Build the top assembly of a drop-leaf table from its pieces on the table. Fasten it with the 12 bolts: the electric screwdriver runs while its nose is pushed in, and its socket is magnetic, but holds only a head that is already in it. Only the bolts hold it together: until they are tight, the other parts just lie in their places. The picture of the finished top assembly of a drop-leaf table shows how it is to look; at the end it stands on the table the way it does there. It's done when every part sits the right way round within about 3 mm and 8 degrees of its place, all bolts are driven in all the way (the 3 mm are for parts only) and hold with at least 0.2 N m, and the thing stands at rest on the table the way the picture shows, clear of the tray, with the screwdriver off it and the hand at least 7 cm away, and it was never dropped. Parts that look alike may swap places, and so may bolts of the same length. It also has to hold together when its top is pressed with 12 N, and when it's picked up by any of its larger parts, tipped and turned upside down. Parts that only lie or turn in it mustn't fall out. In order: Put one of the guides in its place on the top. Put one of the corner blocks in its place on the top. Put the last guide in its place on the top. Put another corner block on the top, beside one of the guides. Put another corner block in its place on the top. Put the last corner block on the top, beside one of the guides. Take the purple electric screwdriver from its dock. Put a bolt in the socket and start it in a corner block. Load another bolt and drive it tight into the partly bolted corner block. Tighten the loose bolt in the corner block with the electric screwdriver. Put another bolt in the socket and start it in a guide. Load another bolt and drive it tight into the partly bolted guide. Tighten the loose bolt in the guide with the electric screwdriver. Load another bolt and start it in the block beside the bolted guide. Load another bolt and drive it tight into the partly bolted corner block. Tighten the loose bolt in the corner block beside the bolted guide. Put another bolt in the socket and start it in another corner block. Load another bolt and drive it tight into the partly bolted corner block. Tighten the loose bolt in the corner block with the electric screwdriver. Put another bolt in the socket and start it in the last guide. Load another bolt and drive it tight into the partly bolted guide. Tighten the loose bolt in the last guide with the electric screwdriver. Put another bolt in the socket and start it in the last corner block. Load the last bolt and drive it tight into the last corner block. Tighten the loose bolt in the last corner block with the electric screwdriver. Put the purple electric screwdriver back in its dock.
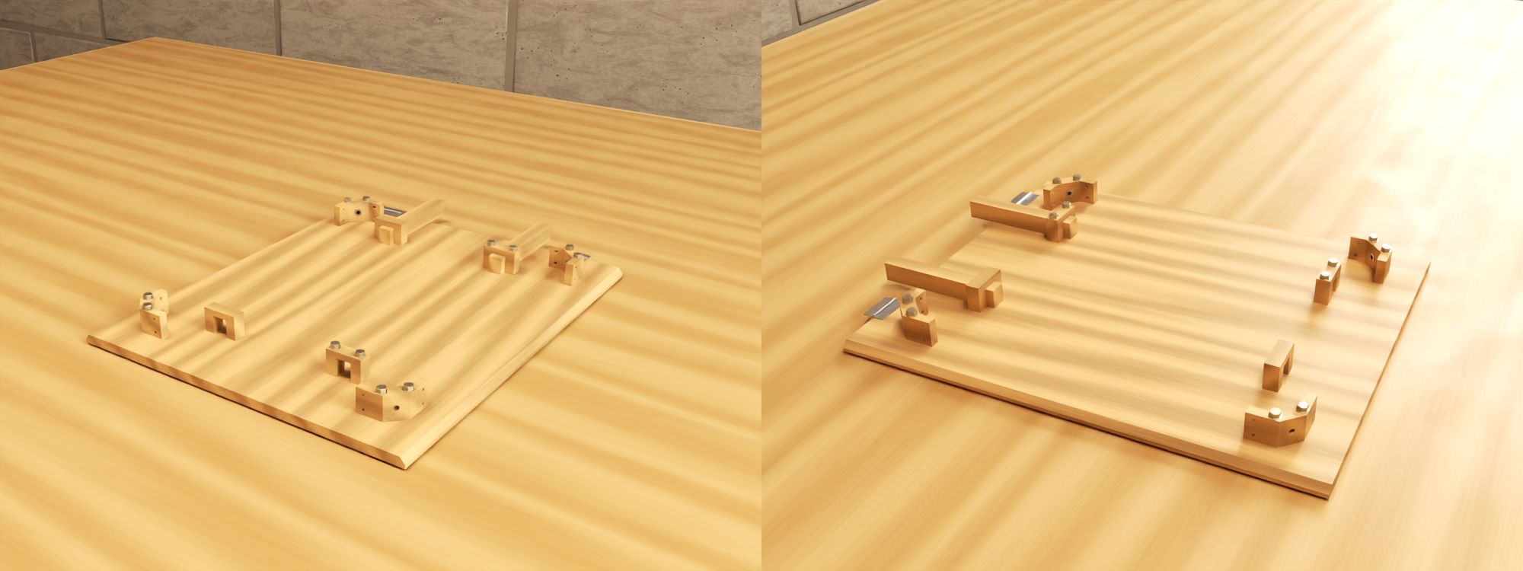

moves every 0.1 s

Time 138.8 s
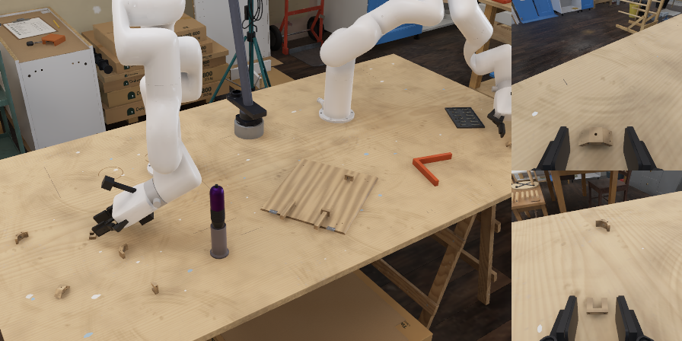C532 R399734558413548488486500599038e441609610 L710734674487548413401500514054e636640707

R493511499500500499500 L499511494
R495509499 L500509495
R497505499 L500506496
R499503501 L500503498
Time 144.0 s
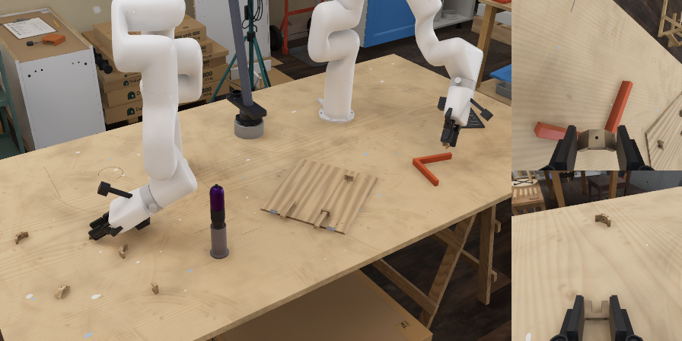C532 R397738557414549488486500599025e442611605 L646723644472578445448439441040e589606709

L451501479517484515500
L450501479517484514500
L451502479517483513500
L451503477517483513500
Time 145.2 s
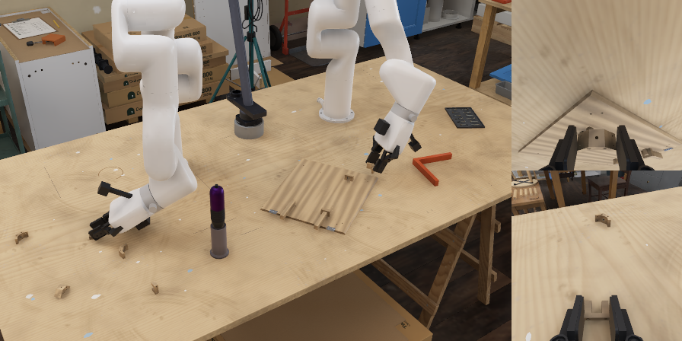C532 R397738557414549488486500599025e442611605 L587729620458589483529495404040e577606701

L492512496503497502500
L500508499
hold
hold
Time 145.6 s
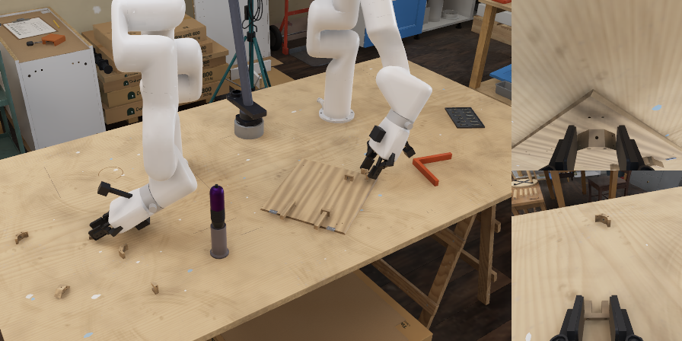C532 R397738557414549488486500599025e442611605 L585733619457589484531498405040e576608697

L500500501
hold
L500500500
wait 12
L500503500501499500500
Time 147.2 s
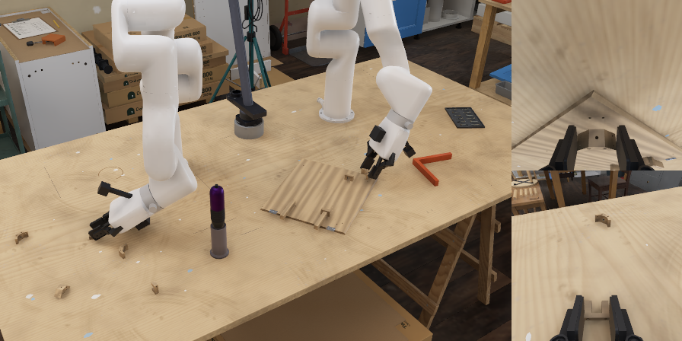C532 R397738557414549488486500599025e442611605 L585733619457589484531498405040e576608697

L500506500
L499508500500500500500
L499508499
L500506499
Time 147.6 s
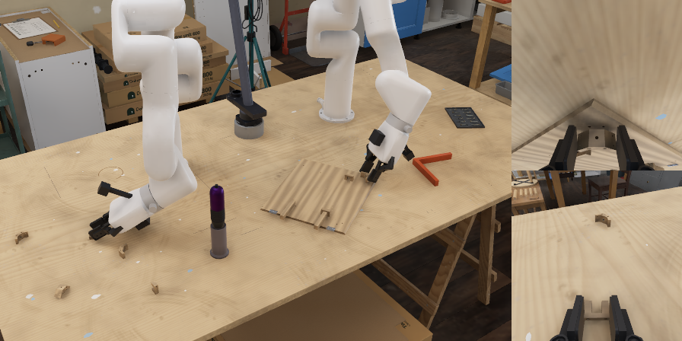C532 R397738557414549488486500599025e442611605 L585736619457589485532499405040e576609695

L500503500
L501501500
hold
L500501500
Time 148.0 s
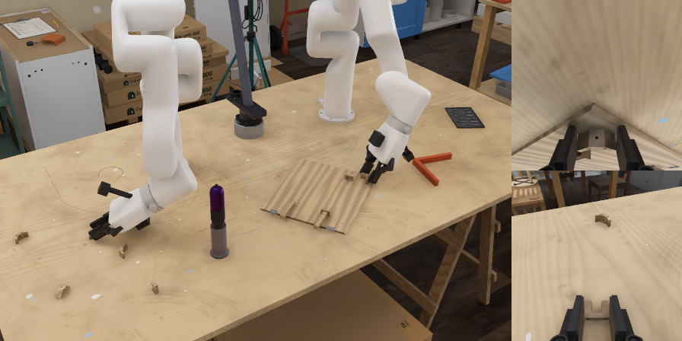C532 R397738557414549488486500599025e442611605 L585737619457589485532499405040e576609694

L500501500
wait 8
L499501500500500500514
L499501500500500500505
hold
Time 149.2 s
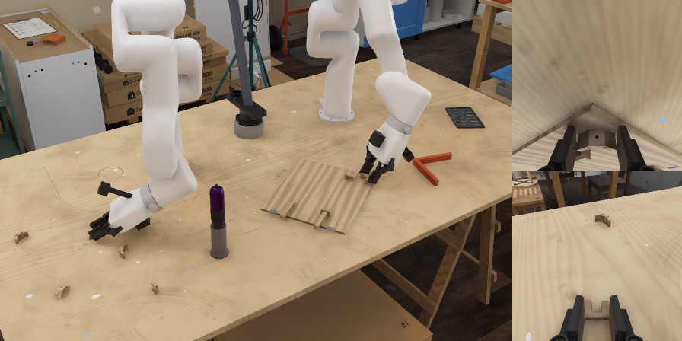C532 R397738557414549488486500599025e442611605 L585737619457589485532499405045e576609694

hold
L500500500
hold
hold
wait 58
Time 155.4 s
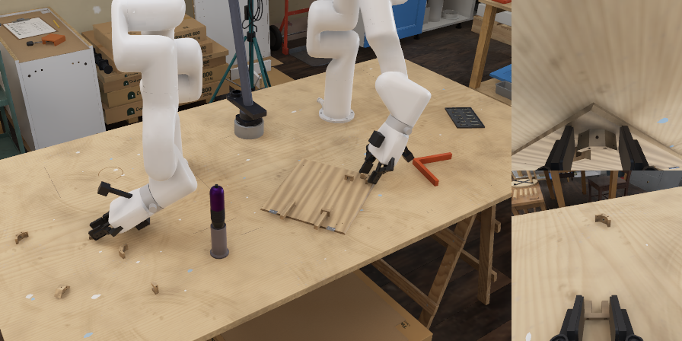C532 R397738557414549488486500599025e442611605 L585737619457589485532499405045e576609694

R500497500 L500497500
R500491501 L500491500
R506484502504497500500 L504484503500500499500
R515480504510493500500 L510480509500501499500
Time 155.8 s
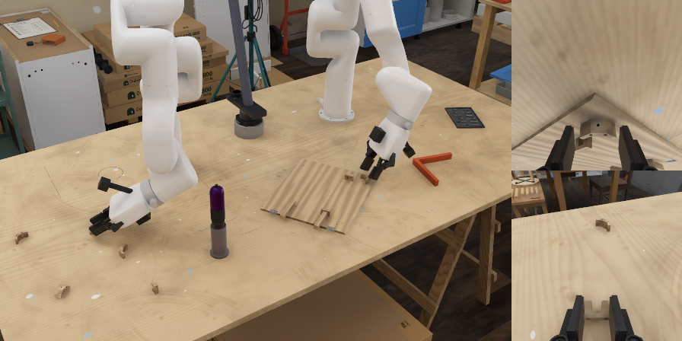C532 R399733558414550487483496598025e441608609 L586732620458589485532499405045e576608697

R526481506518487499500 L519480518500501499500
R534486508524483499500 L528483528500502498500
R539489509527480499500 L534487535501502498464
R541490511528478499500 L536489537501503498500
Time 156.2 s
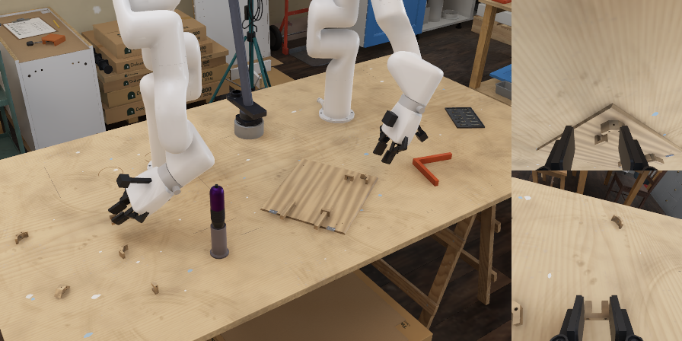C532 R413728561419556483459465584025e439604622 L598726631460590486529498404045e579604708

R539491511528477499500 L536490537501503498500
R539493511527477500500 L537492538501503498500
R540494511526477500500 L538493538501502498500
R541495511525475500500 L539494538501502497500
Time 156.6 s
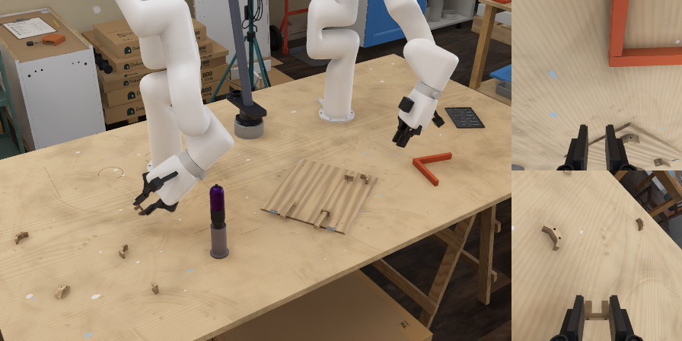C532 R430725566426564480435440547025e438602632 L613722647462592487526497403013e582602718

R541496511525474500500 L539495537501503497500
R541499512524474501500 L538498537502503498500
R541500511523474502500 L538499536502503498500
R540499511523473502500 L538499537501502498500
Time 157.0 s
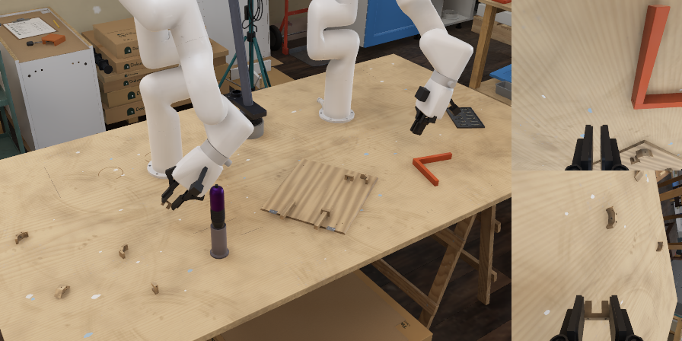C532 R447724570433570475428431497025e438602637 L630721662465593490522498402007e583602722

R538498511522473502500 L538499537501502498500
R539498510521472502500 L538500538501502498500
R539499510520471503500 L537501537501503497500
R540500510519471503500 L536501536501503497500
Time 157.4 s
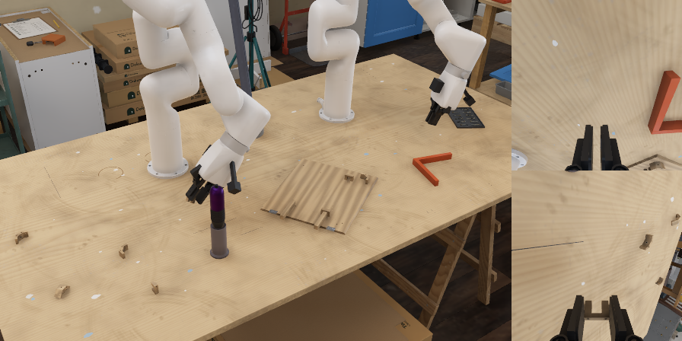C532 R463723575442576471442437449025e438602638 L645721677468594492518498402007e585603721

R540500511519470504500 L537501536501503497500
R541499510518470504500 L538501537501503498500
R541500510517469504500 L538503538502502498500
R543500510516468505500 L538504537502502498500e517509475
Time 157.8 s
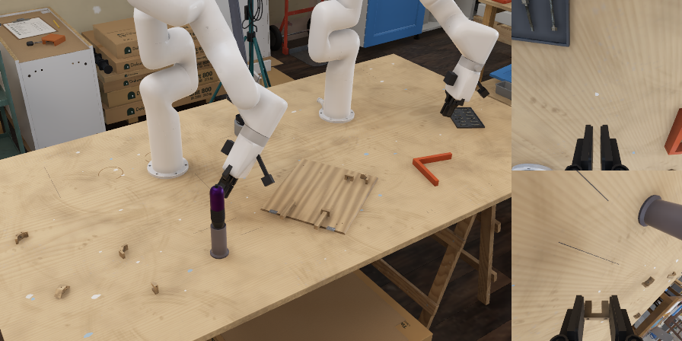C532 R480723579451581468476452416025e441602637 L661722692471595494515499401007e590605714

R541501511515469505500 L536505536501503498500
R541501511514468505500 L537506537501503497500
R539502511513468506500 L534508534501502497500
R540503512512467506500 L528511526501502498500
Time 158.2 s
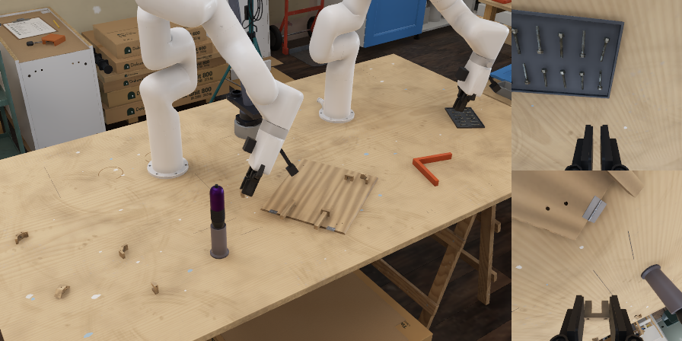C532 R497724583460584464521470407025e445603635 L676725707473596497511500401007e599609705

R541505511512467507500 L520513518
R541505510510467507500 L510514508
R541505510509467507500 L503511503
R542505512509466507500
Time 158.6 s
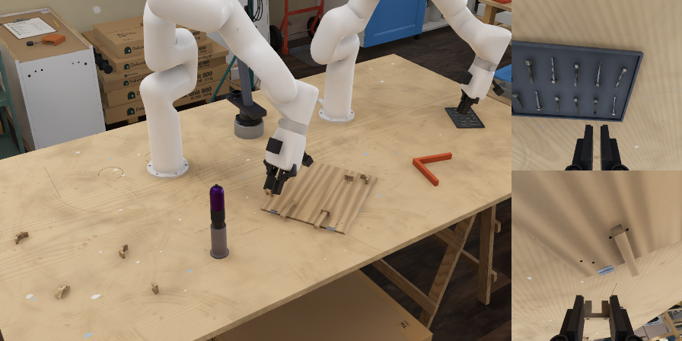C532 R515726588470586459565487425025e452605631 L680730710474596497510500401007e606614702

R538506510507469507500 L500501500
R534508509506471507500
R525510507504479505500
R515512504502488503500
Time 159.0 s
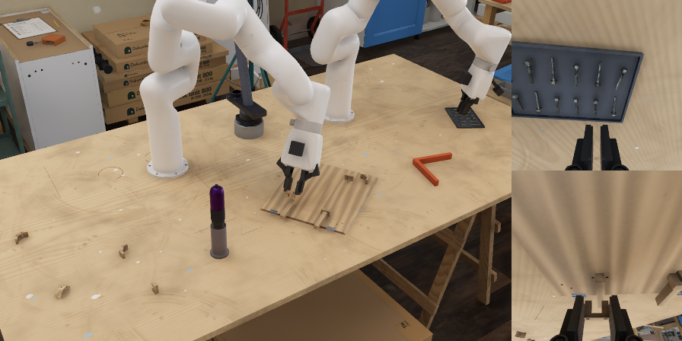C532 R527729591477587457588499452025e460608626 L680730710474597497510500401007e606614702

R505511502
R500507500500499500500
hold
hold
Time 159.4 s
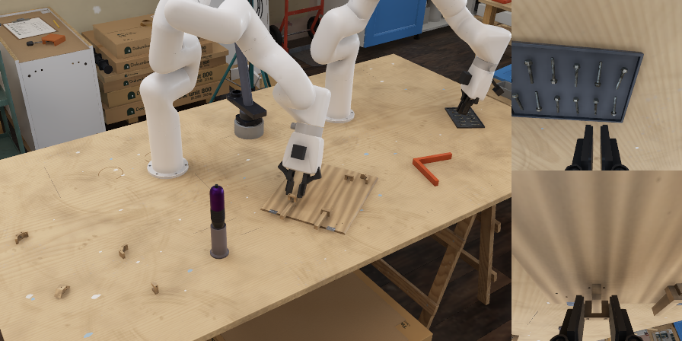C532 R528732591478587456589500454025e462609625 L680730710474597497510500401007e606614702

hold
hold
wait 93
R500500500499500499500 L500502500
R499500501498500496500 L499507500500501500500
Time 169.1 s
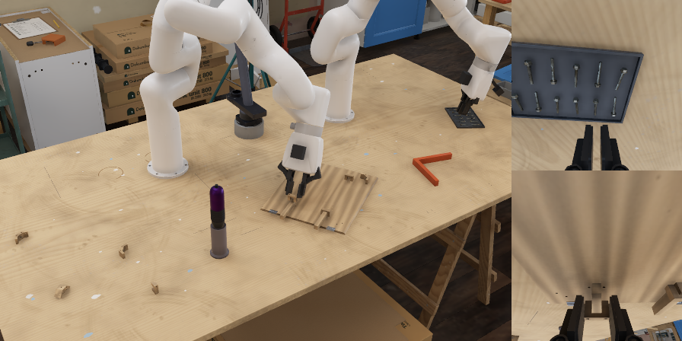C532 R528732591479587456589498454025e462609625 L680730710474597497510500401007e606614701

R499501501497500493500 L498512500
R498501501495500490500 L498514501500501500500
R498501501495500489500 L499512501
R498501502495499490500 L500510500
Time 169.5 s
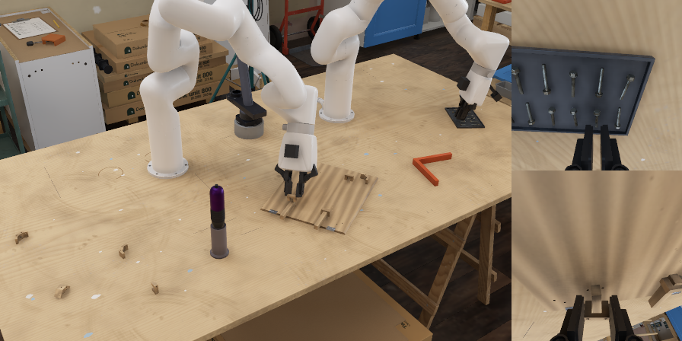C532 R527732591491586450587483455025e458607628 L679736710474596497509500400007e608615700

R498501501496500493500 L501507500
R499502501498500496500 L501505501
R500502499 L500503500
R500502499
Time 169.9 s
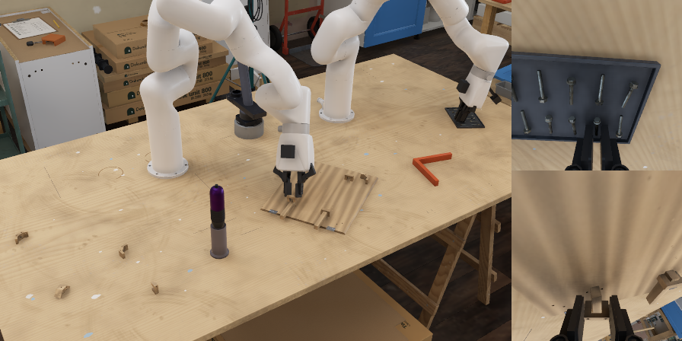C532 R527733592495585447586477455025e457606629 L679738710474597498509500400007e609616699

R501502500501500501500 L500502500
R502500500501500503500
R502500499502500505500 L500502500
R502500499503500506500
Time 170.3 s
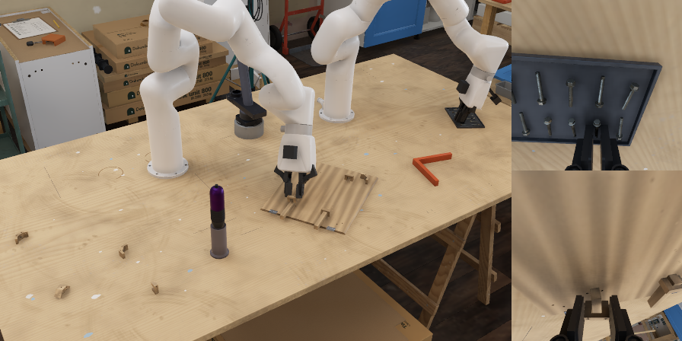C532 R527733591491586449587483455025e458607628 L680738710474597497509500400007e610617699

R502501499504500507500
R502500500504500509500
R502500500504500509500 L499501500
R501501499504500508500
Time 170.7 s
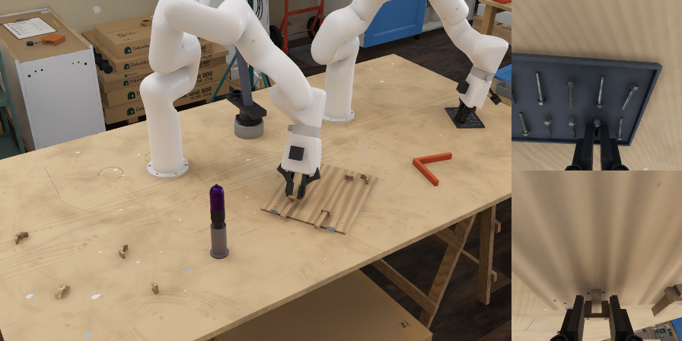C532 R528733591481587455589496454025e461609626 L680738710474597497509500400007e610617699

R501501499503500506500 L499501500500500500495
R501502500
hold
hold
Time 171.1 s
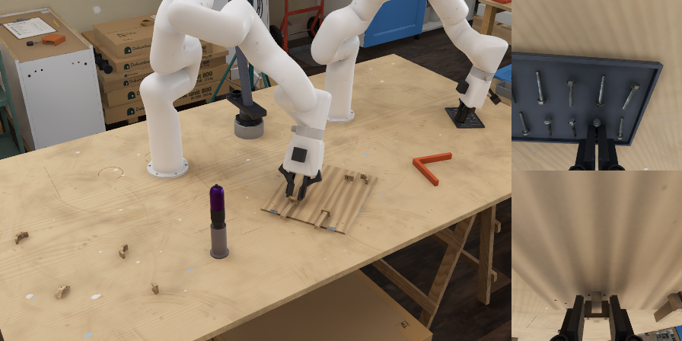C532 R528734591477587456589500454025e463610624 L679738710474597497509500400003e609617699

hold
hold
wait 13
R500501500
hold
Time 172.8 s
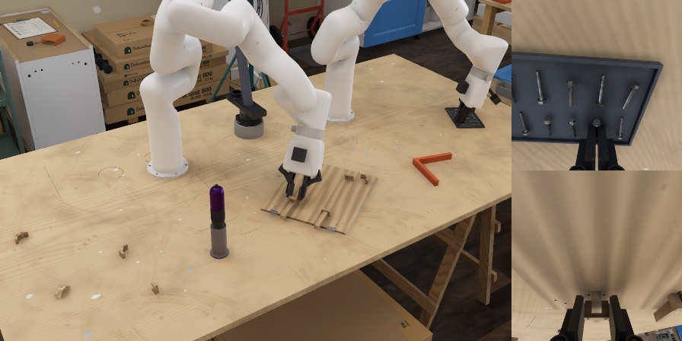C532 R528734591478587456589500454025e463610624 L679738710474597497509500400002e609617699

R500502499
R500502499
R499502500
R500501500
